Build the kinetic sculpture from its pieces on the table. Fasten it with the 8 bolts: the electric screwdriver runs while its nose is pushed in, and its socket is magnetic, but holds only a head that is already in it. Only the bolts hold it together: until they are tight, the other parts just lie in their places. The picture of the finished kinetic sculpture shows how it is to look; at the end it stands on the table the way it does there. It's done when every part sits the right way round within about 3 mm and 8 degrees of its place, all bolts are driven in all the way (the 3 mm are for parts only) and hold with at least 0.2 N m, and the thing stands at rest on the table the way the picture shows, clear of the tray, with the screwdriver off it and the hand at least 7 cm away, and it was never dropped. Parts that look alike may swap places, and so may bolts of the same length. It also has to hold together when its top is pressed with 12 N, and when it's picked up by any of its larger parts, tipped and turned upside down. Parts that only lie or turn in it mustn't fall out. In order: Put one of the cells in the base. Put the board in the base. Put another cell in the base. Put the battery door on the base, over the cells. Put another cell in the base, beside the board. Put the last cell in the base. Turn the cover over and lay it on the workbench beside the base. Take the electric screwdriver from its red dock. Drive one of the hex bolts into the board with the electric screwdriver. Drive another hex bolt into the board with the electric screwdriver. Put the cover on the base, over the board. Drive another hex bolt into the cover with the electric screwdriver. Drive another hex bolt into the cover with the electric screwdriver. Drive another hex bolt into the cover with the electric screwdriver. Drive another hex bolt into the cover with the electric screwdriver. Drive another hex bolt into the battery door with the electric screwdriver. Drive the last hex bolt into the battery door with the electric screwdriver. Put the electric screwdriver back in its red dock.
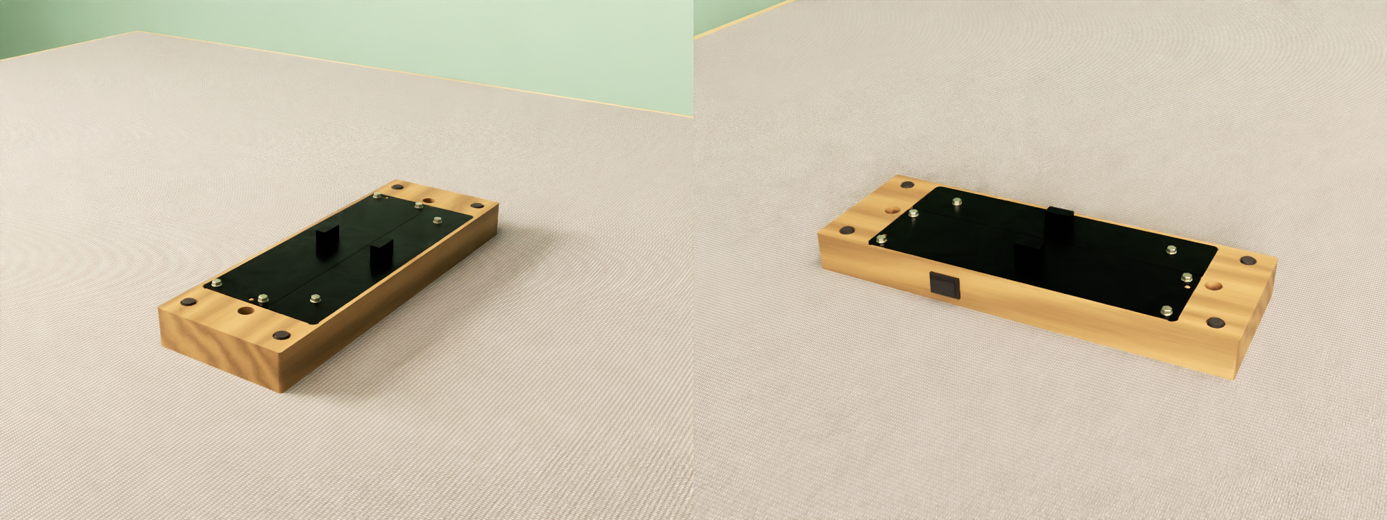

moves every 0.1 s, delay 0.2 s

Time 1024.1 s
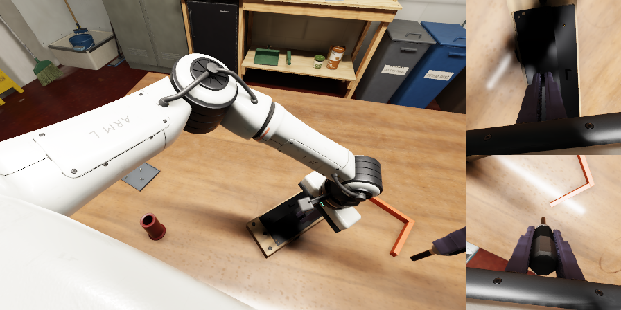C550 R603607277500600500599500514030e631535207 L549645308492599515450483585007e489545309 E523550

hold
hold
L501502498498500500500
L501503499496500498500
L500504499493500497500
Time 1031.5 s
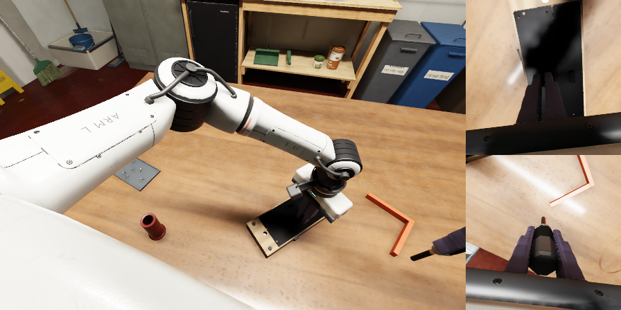C550 R603607277500600500599500514030e631535207 L550646307500600500449500586007e482548313 E523550

hold
hold
hold
hold
hold
hold
hold
hold
hold
hold
hold
L500503500500500500514
L500503500500500500509
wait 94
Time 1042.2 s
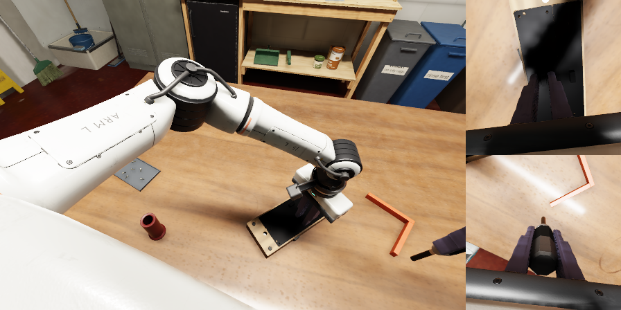C550 R603607277500600500599500514030e631535207 L550646307500600500449500586016e482548313 E523550

hold
hold
hold
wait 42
L500497500
L500489500500500500492
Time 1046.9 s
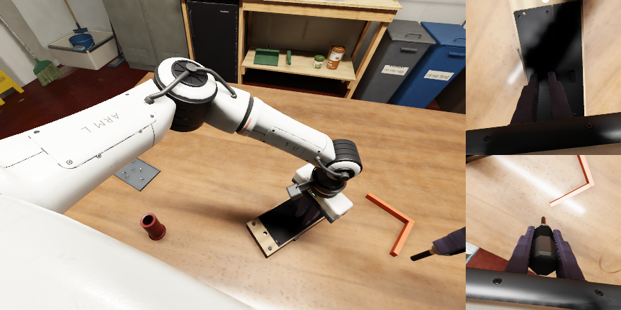C550 R603607277500600500599500514030e631535207 L550646307500600500449500586016e482548313 E523550

L496478502500497500500
L490471503500492500500
L477476508500479500500
L462486513499466500500
L454494515499458500500e458485516
